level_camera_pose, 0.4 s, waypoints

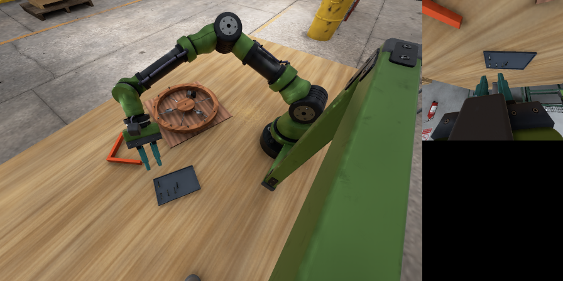R -183 438 203, 19 79 -59, 86 16 49, 24. Camera 534, 0 83 55, 100 0 0
R454610301519579441586516549024

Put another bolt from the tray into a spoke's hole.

R456617285523568430594503534024
